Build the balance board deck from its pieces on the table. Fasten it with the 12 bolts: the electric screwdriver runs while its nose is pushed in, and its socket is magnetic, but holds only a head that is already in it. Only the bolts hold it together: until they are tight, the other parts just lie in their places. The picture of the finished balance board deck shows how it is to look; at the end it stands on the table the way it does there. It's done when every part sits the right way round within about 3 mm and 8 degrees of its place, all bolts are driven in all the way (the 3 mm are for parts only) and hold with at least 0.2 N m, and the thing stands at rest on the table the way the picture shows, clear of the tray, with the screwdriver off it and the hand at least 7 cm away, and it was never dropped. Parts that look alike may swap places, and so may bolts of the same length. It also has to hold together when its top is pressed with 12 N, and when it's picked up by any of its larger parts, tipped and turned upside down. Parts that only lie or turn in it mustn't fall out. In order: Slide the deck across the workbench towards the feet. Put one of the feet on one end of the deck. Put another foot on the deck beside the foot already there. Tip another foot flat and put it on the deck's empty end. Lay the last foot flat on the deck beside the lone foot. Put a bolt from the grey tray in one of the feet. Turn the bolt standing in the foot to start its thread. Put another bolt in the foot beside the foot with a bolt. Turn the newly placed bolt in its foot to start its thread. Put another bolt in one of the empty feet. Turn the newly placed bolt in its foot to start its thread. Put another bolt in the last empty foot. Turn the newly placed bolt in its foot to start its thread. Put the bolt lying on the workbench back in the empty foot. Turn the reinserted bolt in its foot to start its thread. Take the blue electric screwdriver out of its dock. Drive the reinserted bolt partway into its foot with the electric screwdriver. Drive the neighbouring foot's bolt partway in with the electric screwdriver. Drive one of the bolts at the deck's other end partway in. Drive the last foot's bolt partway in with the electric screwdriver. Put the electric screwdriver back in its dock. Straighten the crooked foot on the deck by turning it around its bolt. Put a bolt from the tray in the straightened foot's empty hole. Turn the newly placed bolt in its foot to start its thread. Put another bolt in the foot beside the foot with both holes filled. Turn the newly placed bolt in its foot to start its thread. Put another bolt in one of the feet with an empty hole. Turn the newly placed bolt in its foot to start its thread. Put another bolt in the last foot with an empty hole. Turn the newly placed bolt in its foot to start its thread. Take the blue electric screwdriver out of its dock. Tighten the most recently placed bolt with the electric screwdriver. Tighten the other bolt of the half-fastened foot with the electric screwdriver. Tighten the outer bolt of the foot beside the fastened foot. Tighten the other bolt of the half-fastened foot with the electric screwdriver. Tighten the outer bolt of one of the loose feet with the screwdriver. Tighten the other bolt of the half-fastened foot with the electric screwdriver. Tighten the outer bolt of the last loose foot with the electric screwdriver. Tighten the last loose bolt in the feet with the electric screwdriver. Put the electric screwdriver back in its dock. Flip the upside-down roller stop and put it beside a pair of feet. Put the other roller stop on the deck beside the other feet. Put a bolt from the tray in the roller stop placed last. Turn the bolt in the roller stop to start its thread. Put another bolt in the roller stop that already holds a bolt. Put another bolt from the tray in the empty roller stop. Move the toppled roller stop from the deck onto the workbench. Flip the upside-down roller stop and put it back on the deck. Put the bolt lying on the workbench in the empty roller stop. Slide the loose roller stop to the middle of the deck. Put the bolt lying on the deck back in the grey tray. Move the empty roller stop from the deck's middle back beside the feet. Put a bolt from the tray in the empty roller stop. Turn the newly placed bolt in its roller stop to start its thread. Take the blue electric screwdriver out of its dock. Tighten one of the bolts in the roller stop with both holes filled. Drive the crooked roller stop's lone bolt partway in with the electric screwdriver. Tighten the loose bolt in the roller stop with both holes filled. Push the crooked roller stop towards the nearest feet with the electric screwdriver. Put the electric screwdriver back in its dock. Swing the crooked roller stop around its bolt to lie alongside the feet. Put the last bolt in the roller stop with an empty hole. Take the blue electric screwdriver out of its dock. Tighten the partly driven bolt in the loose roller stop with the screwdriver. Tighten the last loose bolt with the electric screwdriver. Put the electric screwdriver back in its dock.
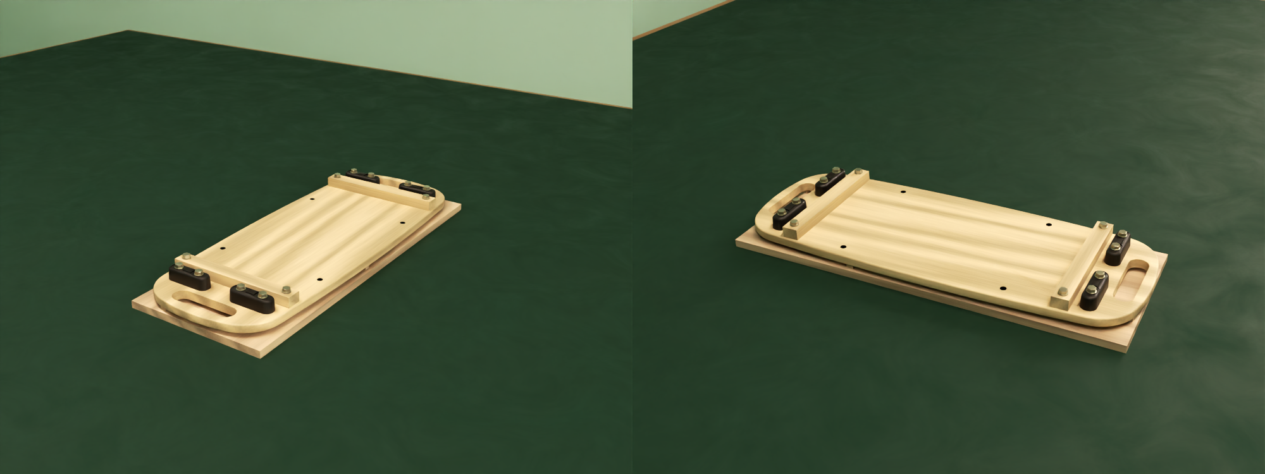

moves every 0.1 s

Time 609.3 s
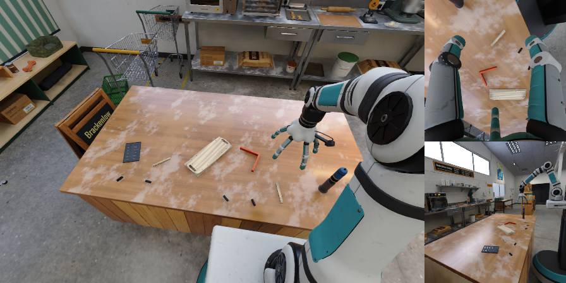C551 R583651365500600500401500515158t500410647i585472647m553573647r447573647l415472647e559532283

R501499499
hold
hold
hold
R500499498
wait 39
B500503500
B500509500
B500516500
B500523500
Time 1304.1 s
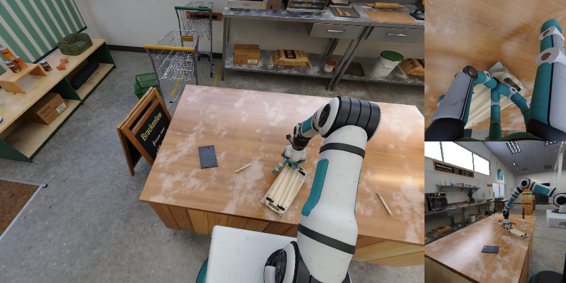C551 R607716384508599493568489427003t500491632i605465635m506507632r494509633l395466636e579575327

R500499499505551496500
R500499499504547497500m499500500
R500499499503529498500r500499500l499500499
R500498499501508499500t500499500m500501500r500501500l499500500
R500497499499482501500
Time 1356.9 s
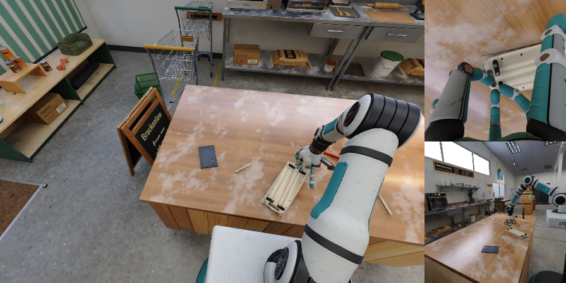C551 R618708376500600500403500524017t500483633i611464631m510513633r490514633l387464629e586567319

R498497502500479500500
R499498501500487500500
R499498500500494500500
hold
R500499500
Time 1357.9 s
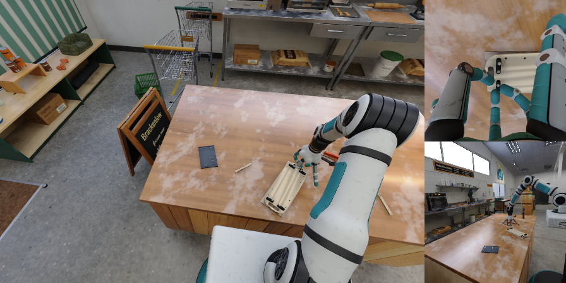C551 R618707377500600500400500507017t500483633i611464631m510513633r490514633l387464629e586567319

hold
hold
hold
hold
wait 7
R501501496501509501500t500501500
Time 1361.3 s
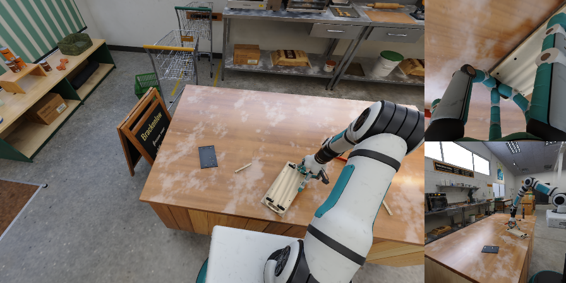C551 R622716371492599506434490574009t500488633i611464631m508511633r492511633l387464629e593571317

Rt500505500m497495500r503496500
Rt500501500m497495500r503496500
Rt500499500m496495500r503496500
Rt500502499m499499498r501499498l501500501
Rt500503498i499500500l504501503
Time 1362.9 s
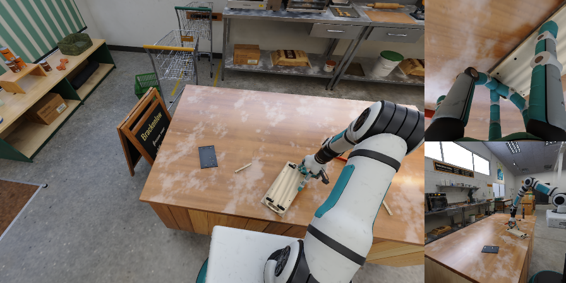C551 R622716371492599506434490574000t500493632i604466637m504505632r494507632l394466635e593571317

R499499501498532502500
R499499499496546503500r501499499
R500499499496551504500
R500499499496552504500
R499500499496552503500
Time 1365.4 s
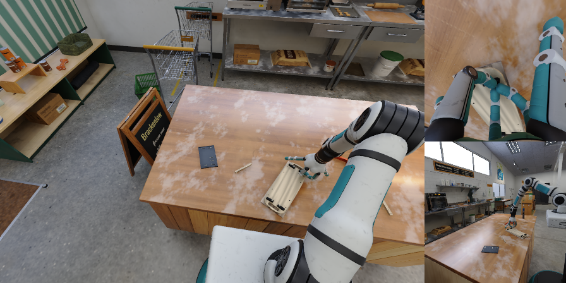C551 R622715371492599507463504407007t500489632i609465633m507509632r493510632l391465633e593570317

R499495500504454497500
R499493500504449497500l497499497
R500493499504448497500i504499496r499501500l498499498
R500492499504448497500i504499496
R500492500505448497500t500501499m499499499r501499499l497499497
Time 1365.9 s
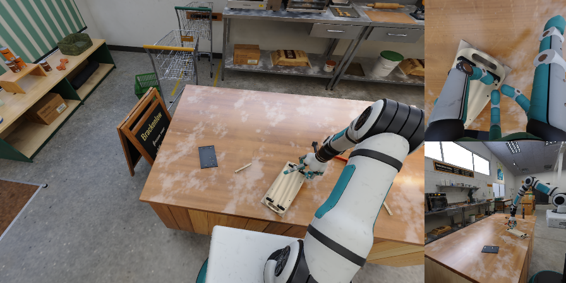C551 R622712371492599507552510415021t500481633i610465632m511515633r489515633l390464632e592569316

R499493500504448496500t500502499i502499498r501498499l499500499
R498495500504448496500i501499499l500500499
R497496502503448496500i500499500l501500500
R498497502503448496500
R498497502503448496500m500499500l498499499
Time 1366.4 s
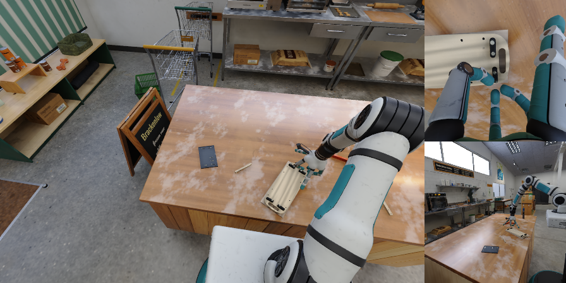C551 R621710372493600506599508487018t500483632i609464633m510514632r490513632l393465635e591567316

R498497502502448496500
R498497502502448496500i500501500
R498498502502448497500t500501500l500500499
R498498502502448497500t500500501i504499496m500500501l495499496
R498498502501448497500
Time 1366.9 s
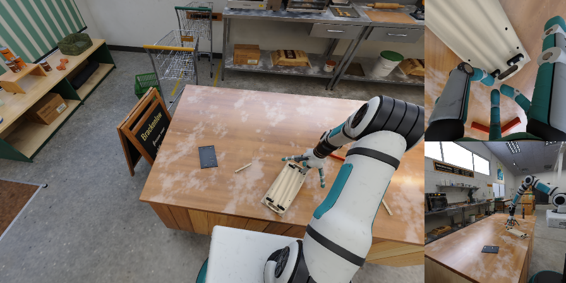C551 R620709374495600504558500581017t500484632i609465632m510513632r490513632l392465633e589567317

R498497503501448497500
R498497503501448497500
R498497502501449497500
R497498501501448498500
R497498501500448498500
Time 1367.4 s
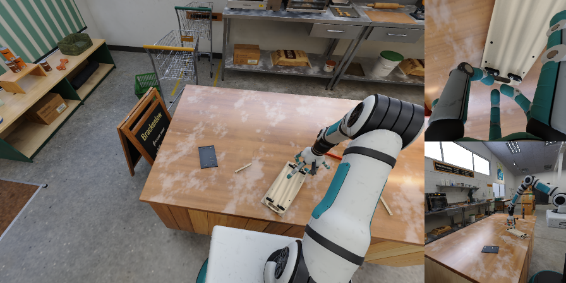C551 R619708375497600502465497594017t500483633i613463629m510513633r490513632l387464629e588567318

R497498502500448498500
R497498502500448498500
R498498501500451499500
R498498501500456499500
R499498501500466499500
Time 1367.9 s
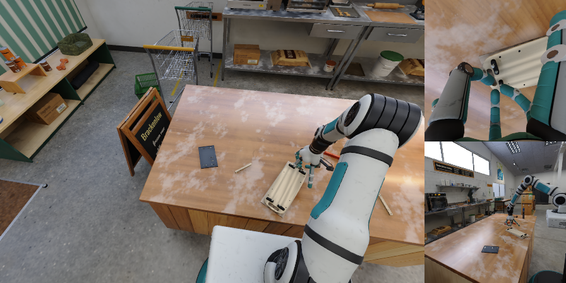C551 R618708376499600501407499536017t500483633i613463629m510513633r490513632l387464629e586567319

R499499501500477499500
R500499500500488499500
R500499500500495500500
hold
R500499499
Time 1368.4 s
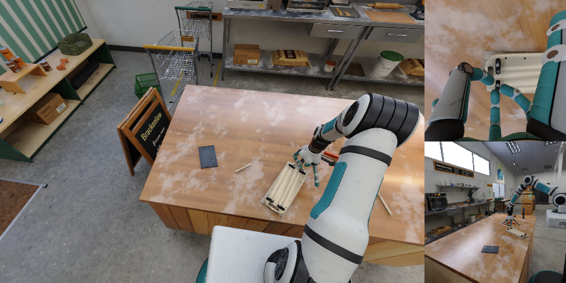C551 R617708377500600500400500506017t500483633i613463629m510513633r490513632l387464629e586567319

hold
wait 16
R500500499500499500500t500501500m499499500
R504503495502487502500
R508507490504473504500
R511509487506467504500
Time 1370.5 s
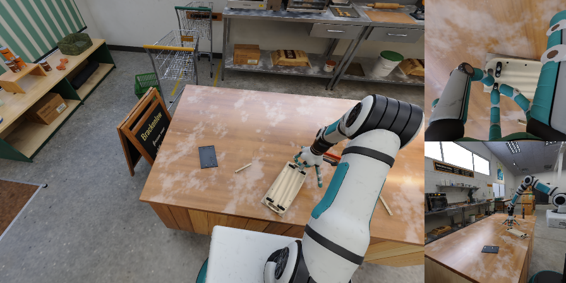C551 R619709375497600502401497486016t500484633i613463629m509513633r490513632l387464629e588568318

R510509487506468503500
R506508491504479502500
R502507496502491501500
R500504499
hold
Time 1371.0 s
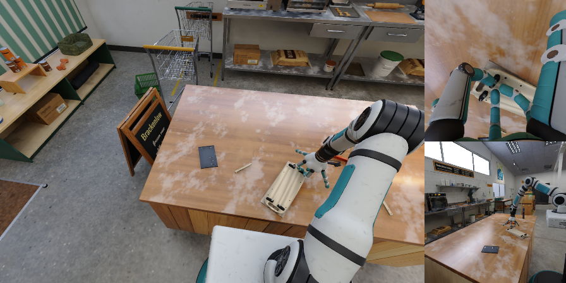C551 R622714372492599507411496455016t500484633i613463629m509513633r490513632l387464629e592570317

R500499499
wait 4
R499501499
R499503499
R499504499500499500500
R500503499
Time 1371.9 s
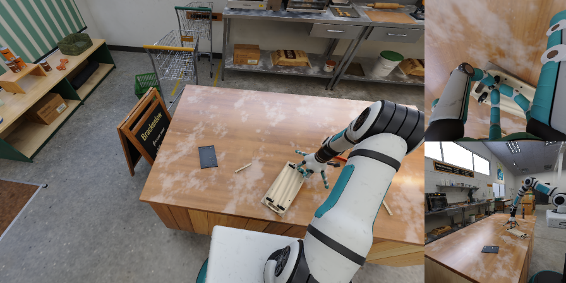C551 R622715372492599507411496455016t500484633i613463629m509513633r490513632l387464629e593570317

R500502499
hold
hold
Rt500502500m499499500
Rt500505500m497496500r503497501
Rt500505500
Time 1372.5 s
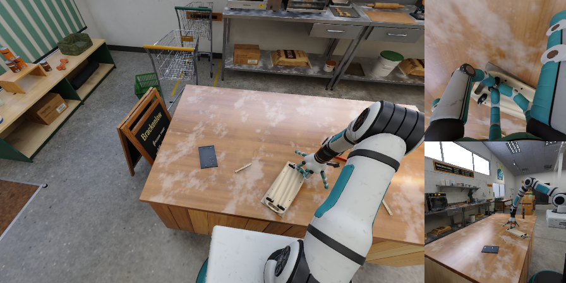C551 R622716372492599507411496455013t500486633i613463629m509512633r491513632l387464629e593571318

Rt500505500m497496500r503496501
Rt500505500m497496500r503495500
Rt500505500m496496500r503495500
Rm496495501r504495500
Rt500502498i499501502m499499498r502498498l501500501
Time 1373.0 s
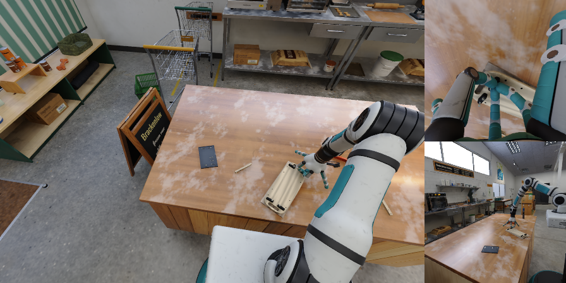C551 R622715372492599507411496455002t500492634i613463629m505507635r494508635l387464629e593571318

Ri496501504r501498496l502500502
Ri495502505l503501503
Ri497501503
Rt500501499l502501502
Rr501499499
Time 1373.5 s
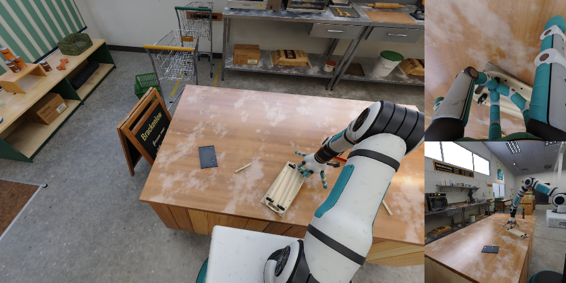C551 R622716372492599507411496455002t500492632i609465633m505507632r493508633l390464632e593571318

Ri499500500l501500501
hold
hold
Ri498501502
hold
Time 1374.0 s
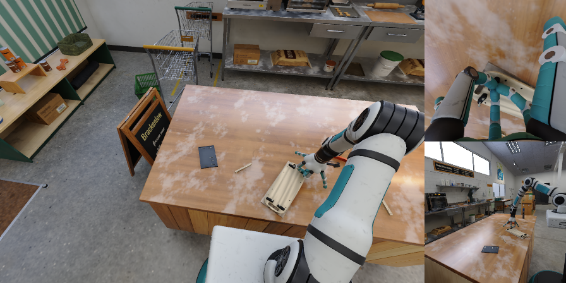C551 R622716372492599507411496455002t500492632i608465634m505507632r493508633l391465633e593571318

R499500498500501500500
R499500497499516501500
R500500498497537502500r502498499
R500500499496550503500
R500500499496553504500
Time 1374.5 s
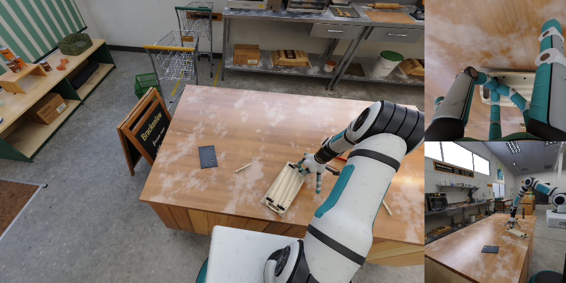C551 R622716371492599507401492509001t500493632i606466635m505507632r494508633l391464633e593571317

R500500499496553504500
R500500499496553503500
R499500500496553503500
R499499499496553504500
R500499499496553504500
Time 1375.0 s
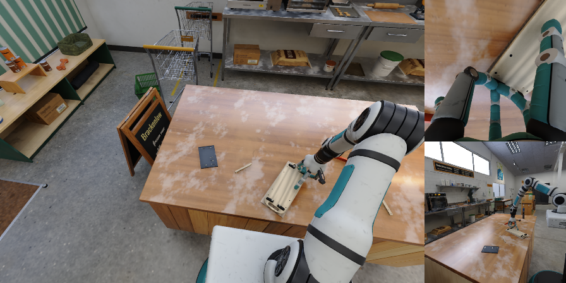C551 R622716371492599507455490589001t500493631i606466635m505507632r494508633l391464633e593571317

R500500499495553504500
R500500500496553504500
R499499499496553504500
R499499499496554504500
R499499500495554503500
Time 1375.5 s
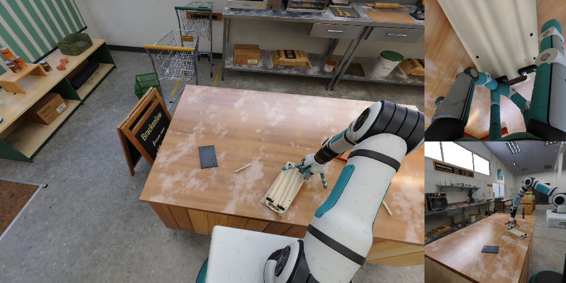C551 R621716371492599507551498586000t500493632i606466635m505506632r494507632l391464633e593571317

R500499500495553503500
R500499499496553504500
R500499498496553504500
R500500499496553503500
R500499500496553503500
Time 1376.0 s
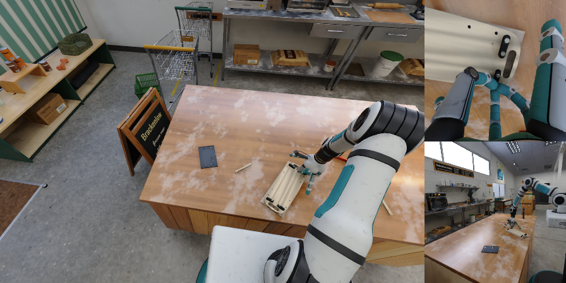C551 R621716371492599507600508504000t500493632i606466635m505506632r494507632l391464633e593571317

R499499499496553504500
R499499499496553504500
R500500499496553503500
R500500499496553503500
R500499499496553503500
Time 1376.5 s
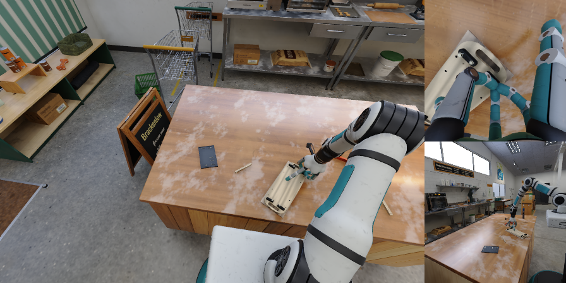C551 R621716371492599507557510418000t500493632i606466635m505506632r495507632l391464633e593571317

R500499500496553504500
R500499500496553504500
R500500499496553503500
R499499499496552503500
R499499500497537503500t500498500i501499499m500501500r500501499
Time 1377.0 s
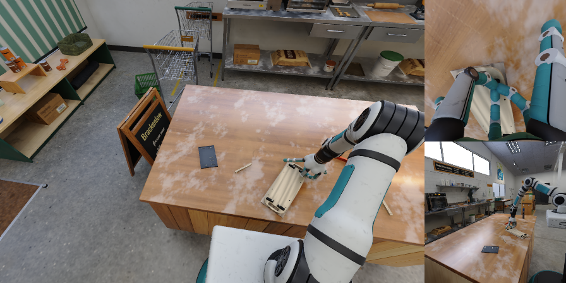C551 R621716371492599507465504407000t500493631i606466635m506507632r495507632l391464633e593571317

R500498500t500494501i504498496m503505501r497504500l498499498
R500497499501489499500t500489501i506498494m505508501r495507500l497499497
R500496499503465497500t500490501i506498495m505508501r495507500l496499497
R500495499504452496500
R500494500504449497500
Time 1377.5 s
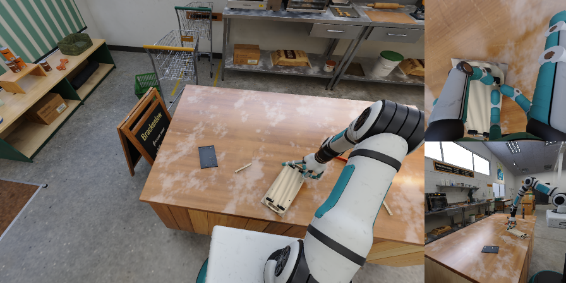C551 R622715371492599507501507400019t500482633i613463629m510514633r490514632l389464631e593570317

R500492500504448497500m501501500
R500491499504448496500t500501500m500499500
R499492499504448496500
R499493500504448497500t500502499i498501501m499499499r501499500l503501503
R499495501504448497500i497501502m499499499l505501504
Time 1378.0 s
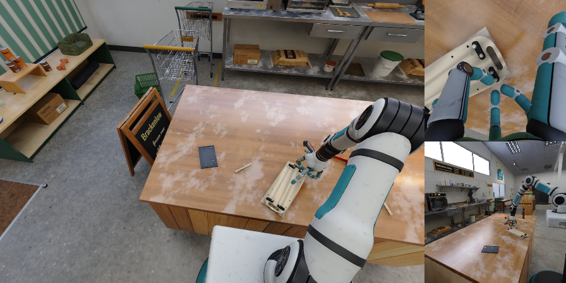C551 R621711372492599507583510445020t500482633i612464630m511514633r489515632l388464629e592568316

R498496502503448496500i497501502l505502505
R497497503503448496500l504501504
R498497503503448496500i502499498
R499498502502448496500l501500500
R498498501502448496500i503499497l499500499
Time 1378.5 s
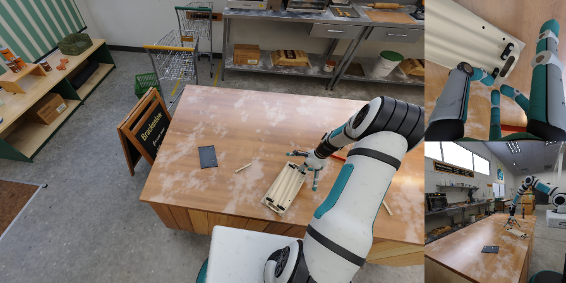C551 R620710373494600504588503548018t500483632i605466636m510514632r490514632l393465635e590567317

R497498501502448497500l499500499
R497497502502448497500l501501501
R498497503502448497500
R498498502501448497500
R497498502501449497500
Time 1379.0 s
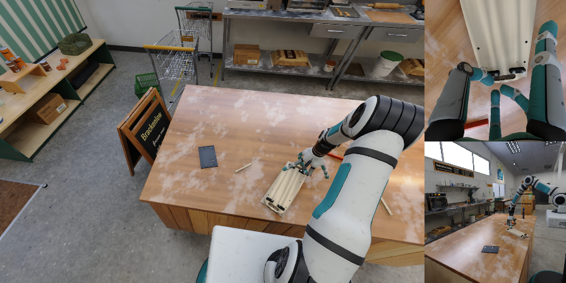C551 R619709374496600503519498598018t500483632i604466637m510514632r490514632l394466635e588567318

R497498502501449497500
R498497502501448498500
R498497502500448498500
R498498502500448498500
R497499501500448498500
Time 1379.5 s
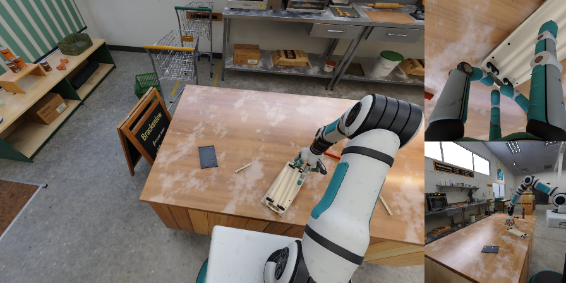C551 R618708376499600501423498564018t500483632i604466637m510514632r490514632l394466635e587567318

R498498501500452498500
R498498501500457499500
R499498501500468499500
R499499501500479499500
R499499500500489500500
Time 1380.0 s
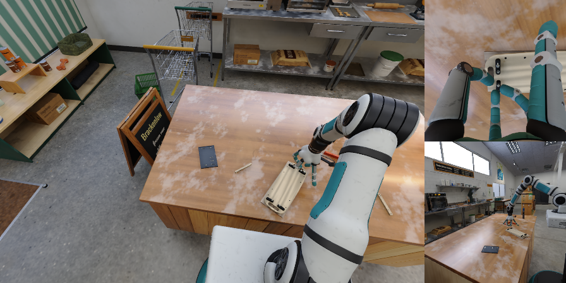C551 R617708377500600500400500507018t500483632i604466637m510514632r490514632l394466635e586567319

hold
hold
hold
hold
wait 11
R501499498500502500500t500502499m499499499r501499499
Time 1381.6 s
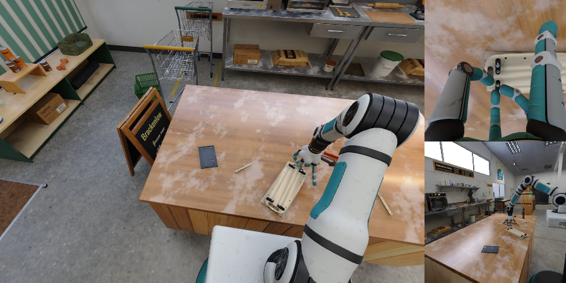C551 R617708377500600500400500507018t500483632i604466637m510514632r490514632l394466635e586567319

R504503494501514502500t500505497i504499497m497495497r503496497l502500501
R508507490503528505500t500510494i502500499m494492494r505492494l505501503
R510509487503533506500t500510493i499500501m494492493r506491493l506502504
R509509488503530506500t500496504i504499496m502503503r498502503l491497493
R505509492502519504500t500492506i505498496l491497493
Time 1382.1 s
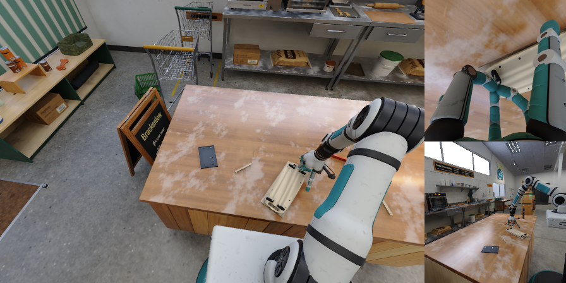C551 R621712372493600506415490552006t500490629i606466635m507508629r492509629l394466635e591568317

R502508496500508502500i506498495l490497492
R500504498i506498495
hold
R500499499
hold
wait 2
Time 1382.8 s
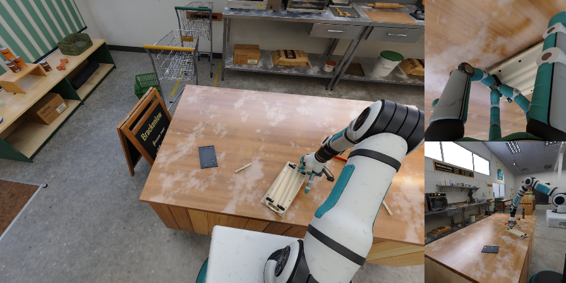C551 R621714372492599506417490554016t500484632i612464630m509513632r490513633l387464629e592570317

R500501500501500500500
R500502500
R500503499
R500503499
hold
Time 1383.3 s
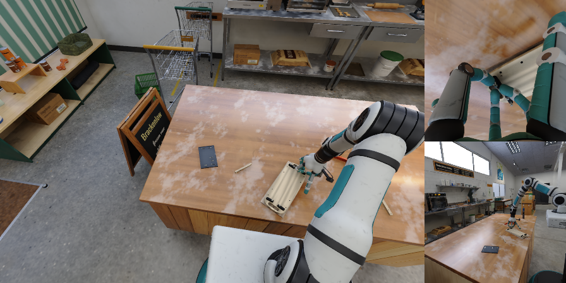C551 R622716372492599507417489554016t500484632i612464630m509513632r490513633l387464629e593571317

hold
Rt500501500m499499500r501499500
Rt500505500m497496500r503496500
hold
Rt500505500m497496500r503496500
Rt500505500m497496500r503496500
Rt500505500m497496500r504496500
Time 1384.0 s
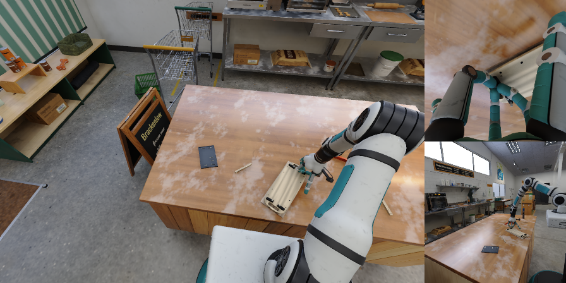C551 R622716372492599507417489554006t500489632i612464630m507509633r493509633l387464629e593571317

Rt500503500m496496500r504495500
Rt500501499i499500500m499499498r501499498l501500501
R499501498500501500500i498500501r501499497l502500502
R499501498i498501502l503501503
Rl503501503
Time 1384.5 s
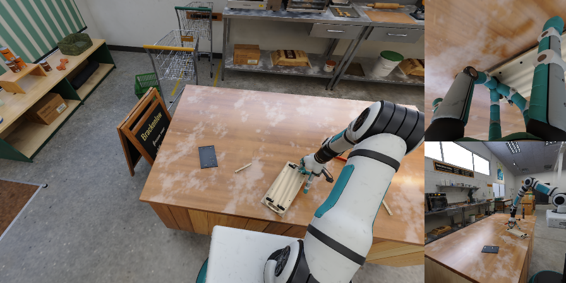C551 R622716372492599507417489555002t500492632i608465633m506507633r494508633l388464630e593571317

Ri501500499
hold
Rl501500501
hold
hold
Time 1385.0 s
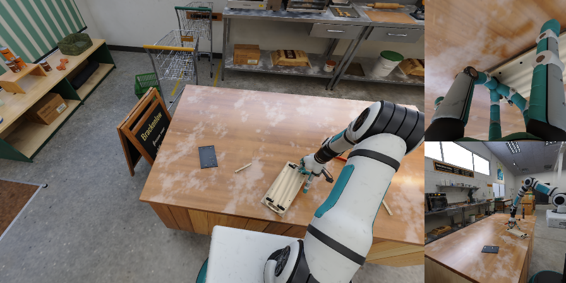C551 R621716372492599507417489555001t500492632i606466636m505507632r494507632l391464633e593571317

hold
R500499499
R501500498500502500500
R501499498499519501500
R500499498497538502500
R499499499496548503500
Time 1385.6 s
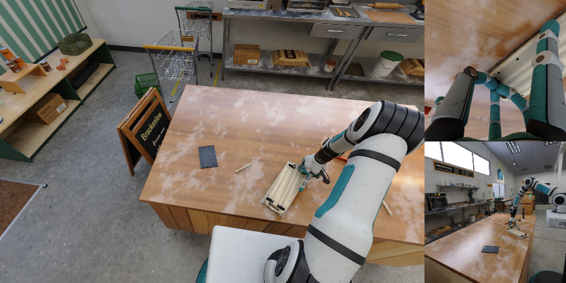C551 R622716371492599507436490576001t500492632i605466636m505507632r494507632l391464633e593571317

R499499499496550503500
R500499499496550503500
R500499499496550504500
R500500499496551504500
R500500499496551503500
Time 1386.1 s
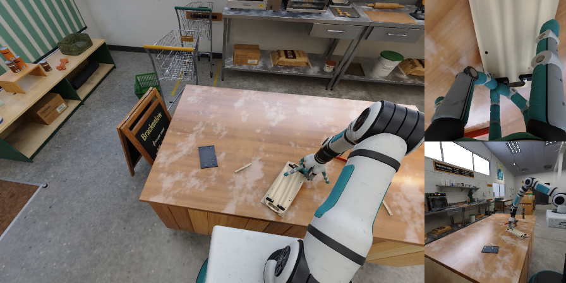C551 R622716371492599507525496597001t500492632i605466636m505507632r494507632l391464633e593571317

R499500499496550503500
R499499500496550503500
R499499500496551503500
R500499499497551503500
R500500499497550504500
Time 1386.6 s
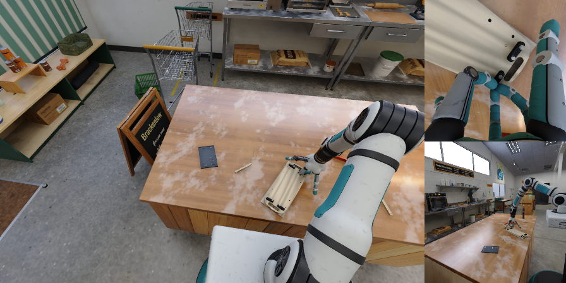C551 R622716371493600506593505536001t500492632i605466636m505507632r494507632l391464633e593571317

R500500499496550504500
R500500500496550503500
R500499500496550503500
R500499499496550504500
R500499499496551504500
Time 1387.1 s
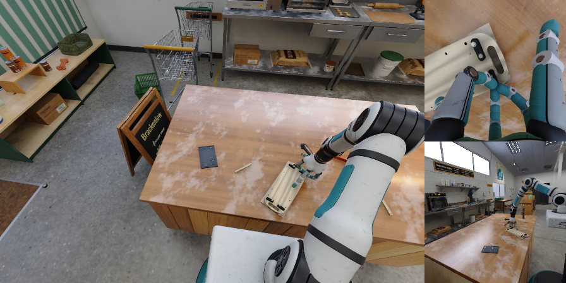C551 R622716371491599506583511446001t500492632i605466636m505507632r494507632l391464633e593571318

R500499499496551503500
R500499500496550503500
R500499500496550503500
R500499499496550503500
R499499499496550503500
